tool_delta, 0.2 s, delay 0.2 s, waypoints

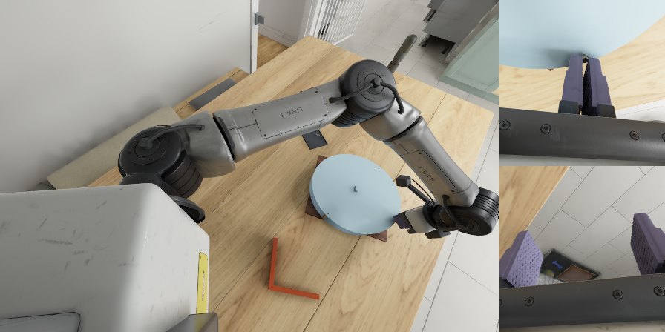R 238 456 -341, 0 100 0, 99 0 15, 94. L 437 550 134, -4 99 12, 95 0 30, 5. Base. Camera 617, 0 87 50, 100 0 0

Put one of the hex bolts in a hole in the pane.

R500500500500501501500 L500500502501498500496 B500500499
